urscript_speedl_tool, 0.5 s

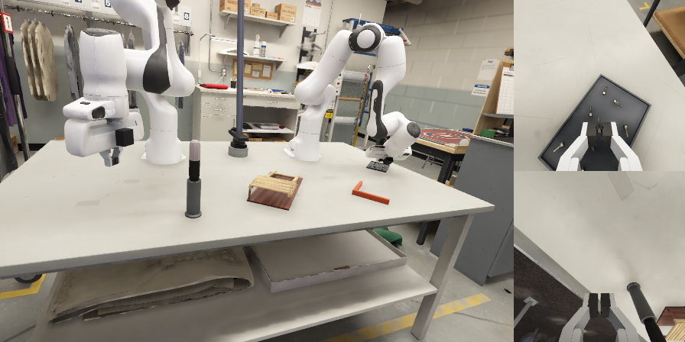R -328 235 642, 1 100 1, 29 -1 96, 3. L 680 362 1379, -4 70 71, 100 0 6, 6. Camera 406, 3 33 94, 100 -10 0

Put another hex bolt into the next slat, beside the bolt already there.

speedl(in_tool([0.000, 0.000, 0.000, 0.00, 0.00, 0.00]), a=5) # right
rq_move(235) # right
speedl(in_tool([-0.082, -0.096, -0.130, -0.54, 0.00, 0.52]), a=5) # left
rq_move(244) # left
